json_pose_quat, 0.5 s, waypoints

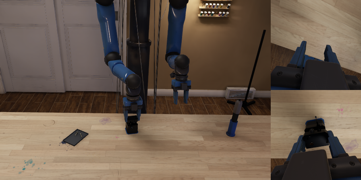R 507 -48 88, 0 -1 -100, 20 -98 1, 57. L 435 219 154, 21 4 -98, 20 -98 0, 48. Base. Camera 1633 -74 877, -88 3 -48, 2 100 3
{"right": {"position": [0.507, -0.048, 0.088], "rotation": [0.003, 0.995, 0.101, 0.000], "gripper": 0.057}, "left": {"position": [0.435, 0.219, 0.154], "rotation": [0.010, -0.989, -0.101, -0.106], "gripper": 0.048}, "base": [0.000, 0.000, 0.000]}

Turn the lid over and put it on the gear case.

{"right": {"position": [0.508, -0.048, 0.084], "gripper": 0.047}, "left": {"rotation": [0.010, -0.989, -0.101, -0.107]}}
